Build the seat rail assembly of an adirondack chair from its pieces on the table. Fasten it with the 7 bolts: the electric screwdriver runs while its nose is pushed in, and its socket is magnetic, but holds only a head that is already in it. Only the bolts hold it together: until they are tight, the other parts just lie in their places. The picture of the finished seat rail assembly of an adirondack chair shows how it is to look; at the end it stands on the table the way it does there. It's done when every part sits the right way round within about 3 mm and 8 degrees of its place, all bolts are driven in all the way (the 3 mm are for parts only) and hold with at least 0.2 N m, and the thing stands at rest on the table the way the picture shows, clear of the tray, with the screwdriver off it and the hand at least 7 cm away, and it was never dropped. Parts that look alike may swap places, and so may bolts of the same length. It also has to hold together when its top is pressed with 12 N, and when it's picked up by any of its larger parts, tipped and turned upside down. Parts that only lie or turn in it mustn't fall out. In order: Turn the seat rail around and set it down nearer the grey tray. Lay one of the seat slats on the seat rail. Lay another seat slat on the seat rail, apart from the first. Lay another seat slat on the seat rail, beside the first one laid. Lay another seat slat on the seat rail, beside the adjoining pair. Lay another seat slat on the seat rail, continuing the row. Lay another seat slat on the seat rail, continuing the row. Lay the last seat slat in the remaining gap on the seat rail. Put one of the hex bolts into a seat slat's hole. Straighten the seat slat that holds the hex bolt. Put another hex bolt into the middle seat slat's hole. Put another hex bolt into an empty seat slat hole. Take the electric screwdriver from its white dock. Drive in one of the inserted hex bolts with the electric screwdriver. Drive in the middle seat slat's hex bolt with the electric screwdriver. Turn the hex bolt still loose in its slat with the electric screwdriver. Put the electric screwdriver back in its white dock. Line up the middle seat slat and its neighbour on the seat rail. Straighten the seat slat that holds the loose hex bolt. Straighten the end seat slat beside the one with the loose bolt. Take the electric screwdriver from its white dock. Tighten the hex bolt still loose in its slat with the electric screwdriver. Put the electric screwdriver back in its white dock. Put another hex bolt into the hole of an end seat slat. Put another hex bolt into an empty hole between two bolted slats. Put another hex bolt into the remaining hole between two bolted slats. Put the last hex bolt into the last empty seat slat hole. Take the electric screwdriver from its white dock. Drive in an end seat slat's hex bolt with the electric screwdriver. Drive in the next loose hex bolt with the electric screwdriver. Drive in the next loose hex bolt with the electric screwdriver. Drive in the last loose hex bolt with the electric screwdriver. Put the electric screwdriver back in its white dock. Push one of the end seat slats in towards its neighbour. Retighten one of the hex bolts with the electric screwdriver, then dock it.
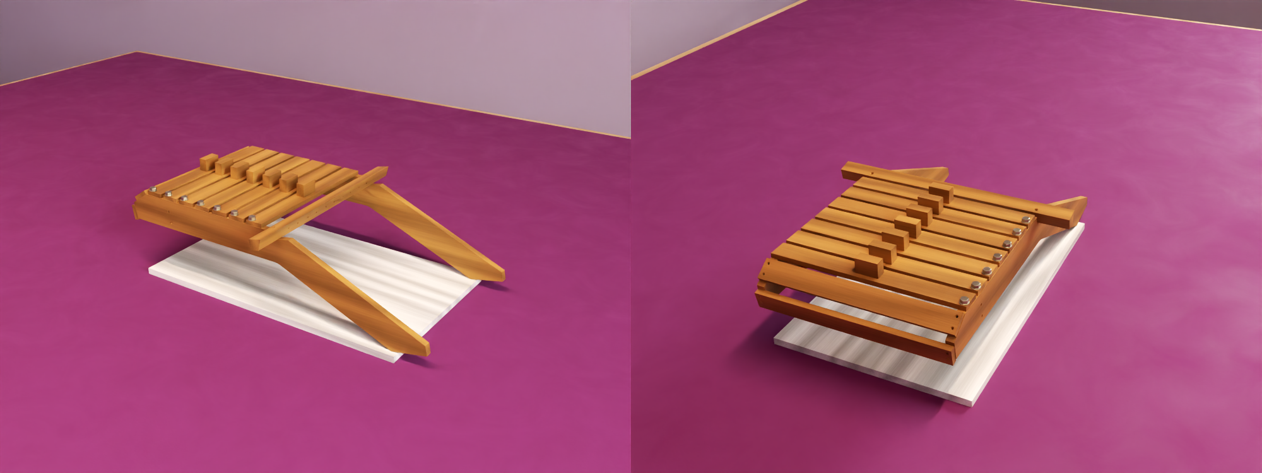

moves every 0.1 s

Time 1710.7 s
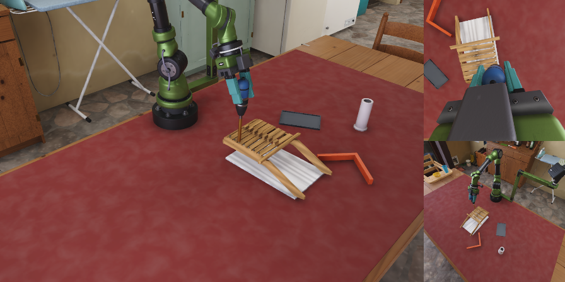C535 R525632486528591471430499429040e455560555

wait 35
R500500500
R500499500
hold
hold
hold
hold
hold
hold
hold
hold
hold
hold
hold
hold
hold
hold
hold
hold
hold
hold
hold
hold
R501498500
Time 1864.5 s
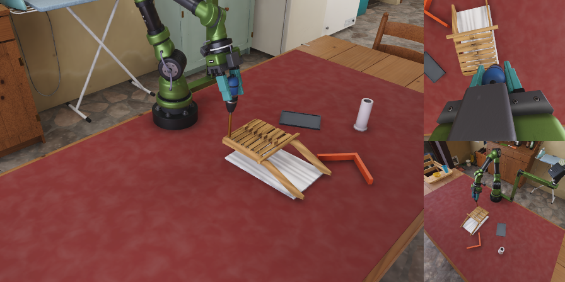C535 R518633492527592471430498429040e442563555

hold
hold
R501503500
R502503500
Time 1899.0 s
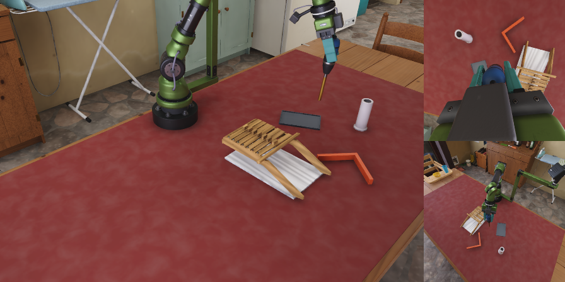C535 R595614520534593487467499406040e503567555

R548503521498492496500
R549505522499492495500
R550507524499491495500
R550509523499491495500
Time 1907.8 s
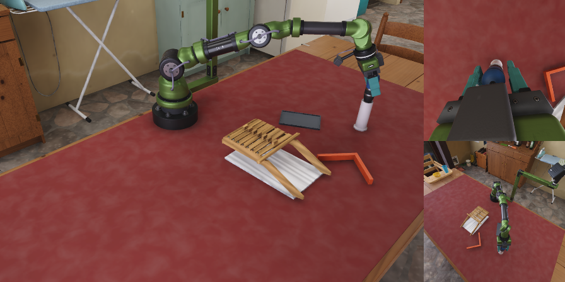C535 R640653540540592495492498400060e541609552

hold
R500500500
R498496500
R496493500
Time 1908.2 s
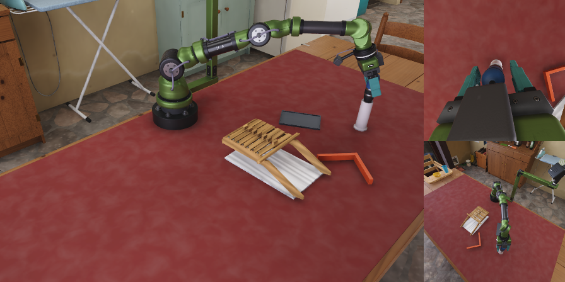C535 R640652540540591495491498400064e540608553

R494487501
R491480501
R488472501
R487466501
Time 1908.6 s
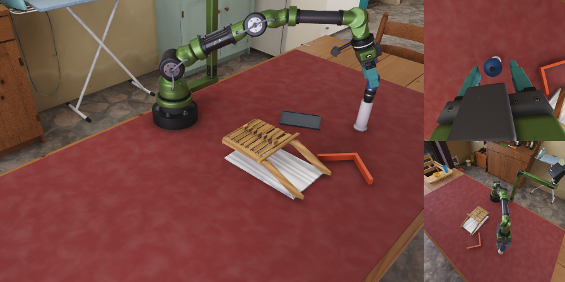C535 R636642540540591495492498400064e537600554

R486463501
R485464500500499501488
R480472496500497502500
R474481490501494503500
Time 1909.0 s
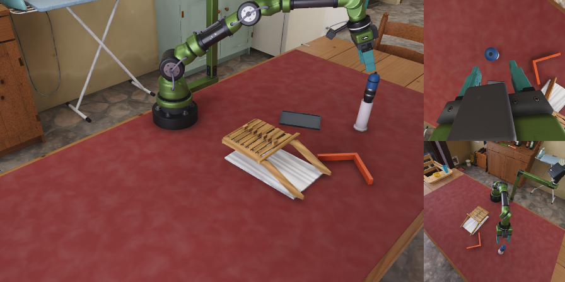C535 R630629540539592495493498400062e532591554

R468493484501492504500
R463503479500490505500
R459510475499488506500e474474494
R458513474500487506500
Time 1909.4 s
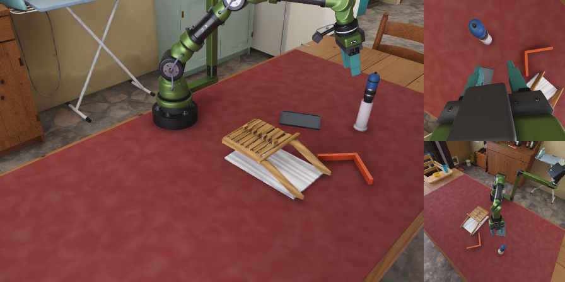C535 R612630530532595502511498401052e520579552

R458515474500488506500
R458517475499488506500
R458519476498488507500
R457520475498488507500
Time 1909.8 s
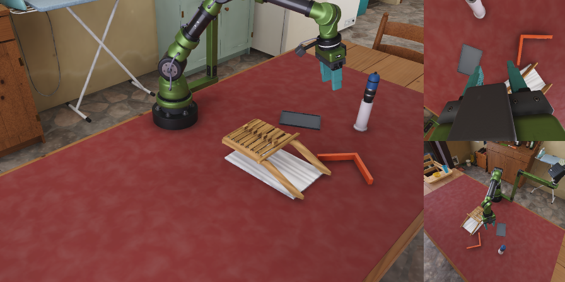C535 R594638520523597505529498404052e511572547

R457520474498488506500
R457519472498487506500
R457520473498487506500
R458520474498488506500
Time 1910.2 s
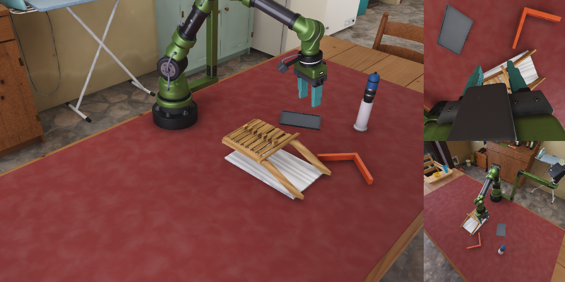C535 R576646508514599506546499411052e504568544

R459520474497488506500
R459520473497488505500
R459520474497488505500
R461520477497488505500
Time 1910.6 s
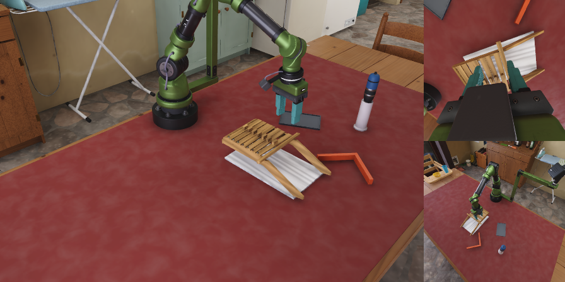C535 R558655497506600503562499421052e500567540

R466519480496489505500e497499497
R472517482497491504500
R480512486498493503500
R486507490498496502500
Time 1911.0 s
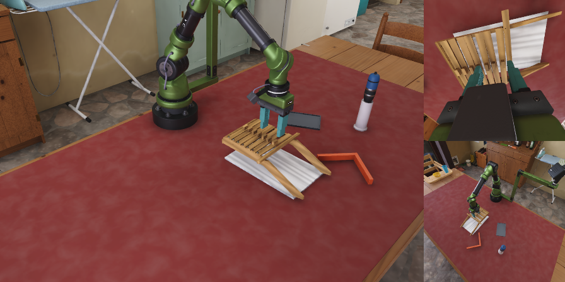C535 R547661490501600500571500430052e498567538

R493503495
hold
R500500500500500500500
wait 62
R500502500
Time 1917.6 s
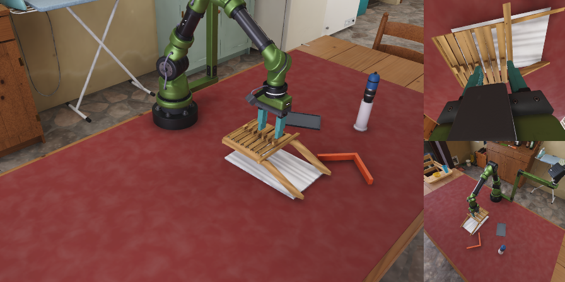C535 R546662490500600499571499430052e498567538

R500503500
R500506500
R500508501
R500507501
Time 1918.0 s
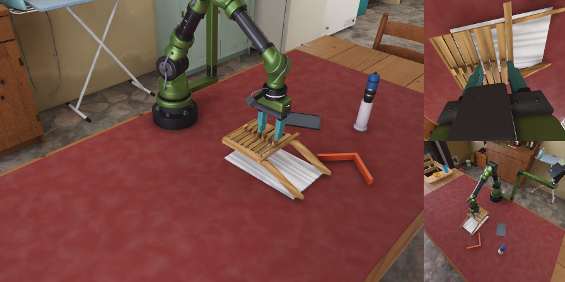C535 R546664490500600499571499430052e499567538

R501505500
hold
R500501500
hold
hold
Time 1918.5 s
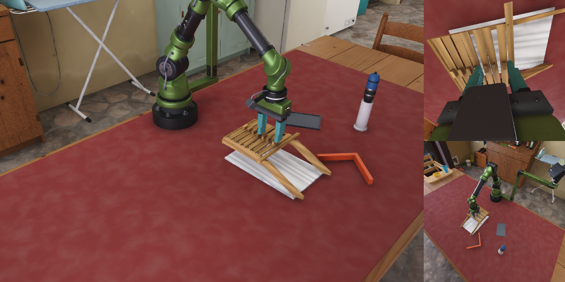C535 R546666490500600499571499430052e499568537

hold
hold
hold
hold
hold
hold
hold
hold
hold
hold
hold
hold
hold
hold
R500500499
hold
R501500499
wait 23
R500501500
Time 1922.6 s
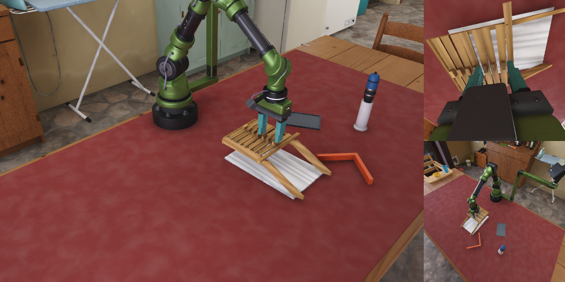C535 R546666489500600499571499430052e500568537

R500503499
R499504499
R499504500
R500505500
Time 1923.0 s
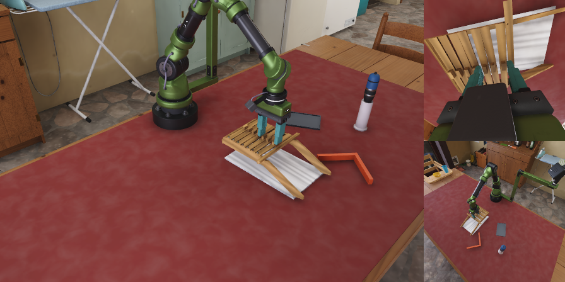C535 R546667489500600499571499430052e500568537

R500505500
R500504500
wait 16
R500500500500500500491
hold
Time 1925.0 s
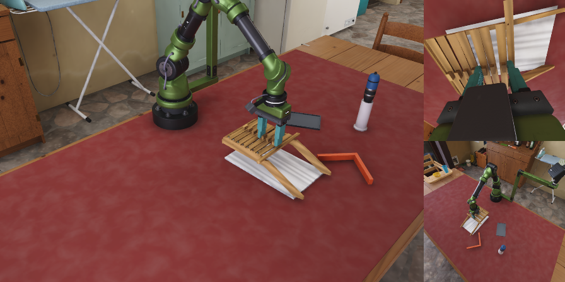C535 R546668489500600499571499430052e501569536

R500501501
R499501501
R499501502
hold
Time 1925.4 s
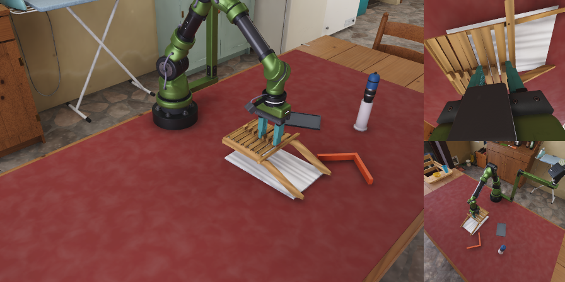C535 R546669489500600499571499430046e501568536

hold
hold
hold
hold
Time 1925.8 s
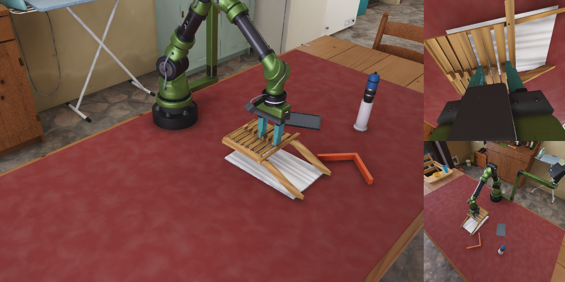C535 R546669490500600499571499430045e500568536

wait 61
R500501501501500500497
hold
R500501501500500500507
hold
R501501500
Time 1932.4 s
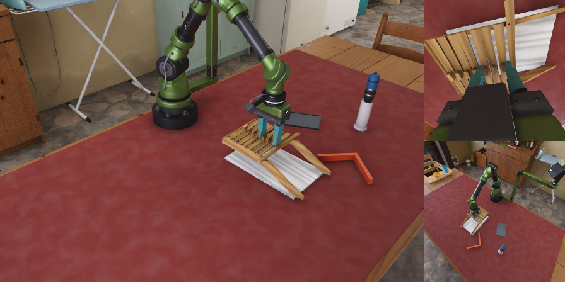C535 R546669490500600499571499430045e500568536

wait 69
R500501500500499500514
R500501500500499500504
R501499501
R501495501
R501489501
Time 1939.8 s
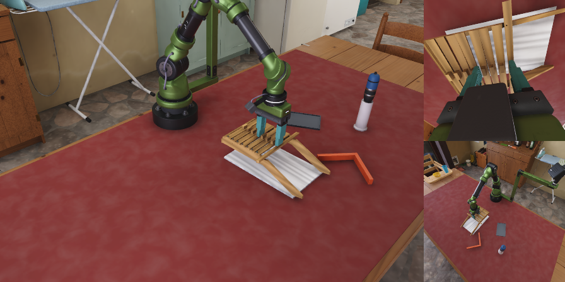C535 R546668490500600499572499430057e500568537

R500485500
R500485499500500500500
R500488499
R500492499
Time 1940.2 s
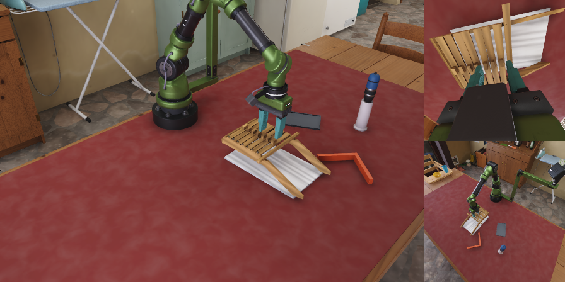C535 R546663490500600499572499430049e498567538

hold
R499499500
hold
hold
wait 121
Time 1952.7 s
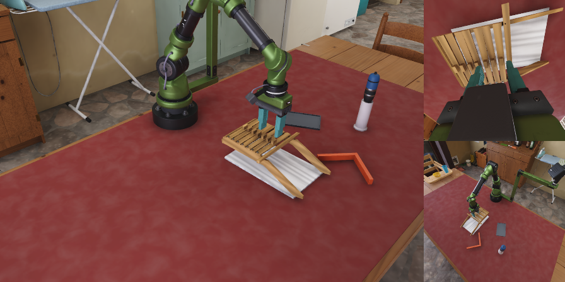C535 R546661490500600499572499430049e498567538

R501499504500501500500
R502498509501503499500
R505495518502505498500
R509491527503507498515
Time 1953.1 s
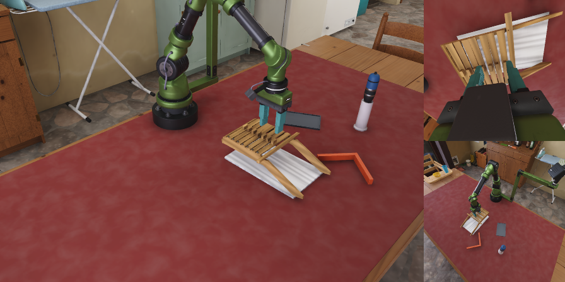C535 R548660495502600501568499426049e496566540

R515488537503509497500
R520487543503511496500
R525486543503511495500
R528486542504511495500
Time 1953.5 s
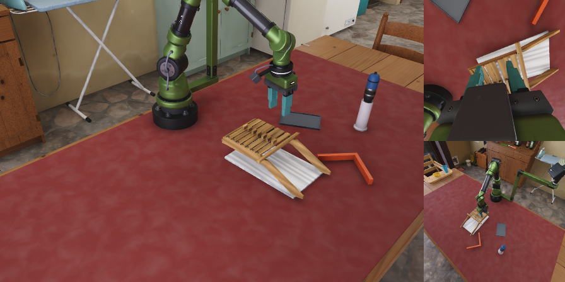C535 R557654513509600505555499417049e492563546

R532486540504512495500
R536487537503512495500
R540488534503512494500
R543488531503512494500e515505509
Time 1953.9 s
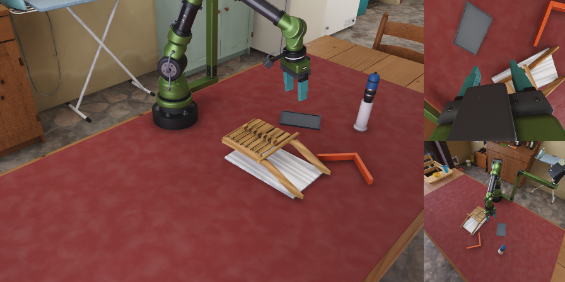C535 R571649527517598507542499409064e494563549

R546488528502512494500
R549489527502512494500
R550491525502511494500
R550493522502511494500
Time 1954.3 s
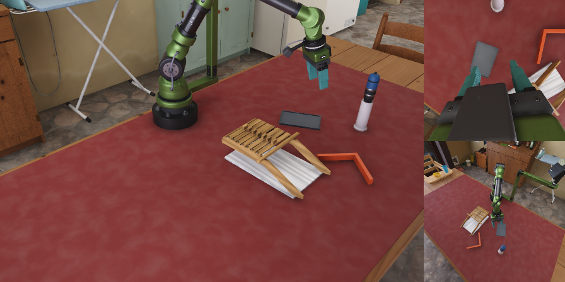C535 R594644540527596506523500403064e504567553

R550493517501512494500
R552493513501512494500
R554493508500512493500
R554494504500512493500
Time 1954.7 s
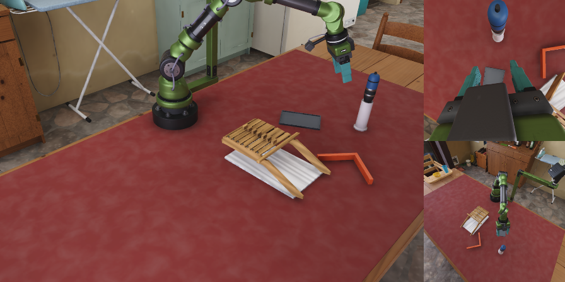C535 R616641545536593501505499400064e518576556

R550495497500511494500
R544497491500509495500
R533498489500507495500
R521499491500505496500
